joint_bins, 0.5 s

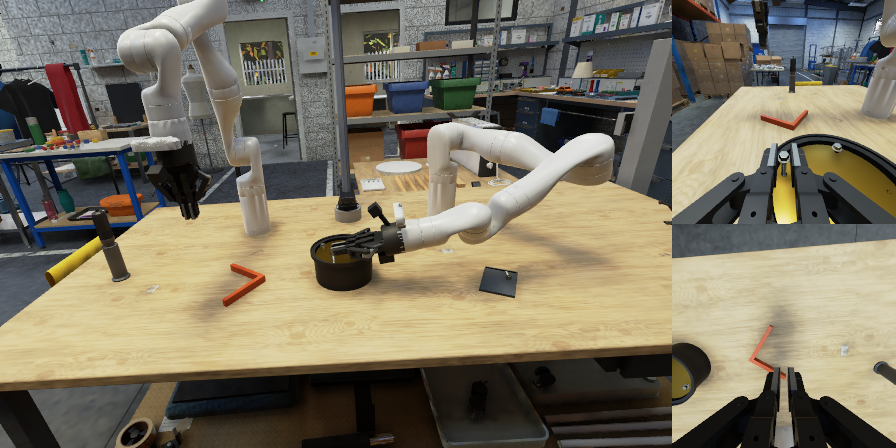R joints 0 20 5 93 -2 67 2, 491 -358 252, 0 0 -100, -7 -100 0, 8. L joints -31 92 -68 104 -17 23 120, 460 -29 113, -10 -98 -19, -99 10 1, 13. Camera 1205 -26 501, -92 -2 -40, 1 100 -7

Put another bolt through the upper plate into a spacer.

128 128 128 128 128 128 128 27 128 132 130 126 130 128 130 0
